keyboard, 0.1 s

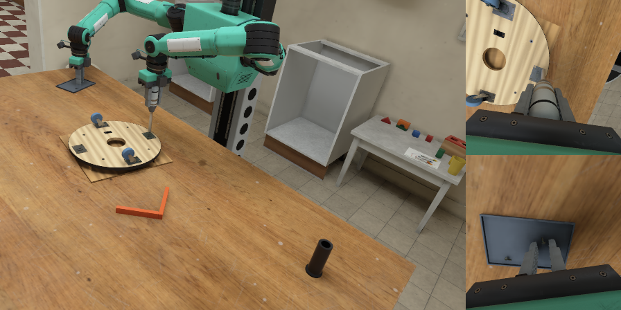R -570 737 1630, 0 100 -1, 8 1 100, 20. L -177 590 1233, -1 100 1, 65 0 76, 35. Base. Camera 752, 10 52 85, 98 -19 0

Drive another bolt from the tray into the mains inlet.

L> x35
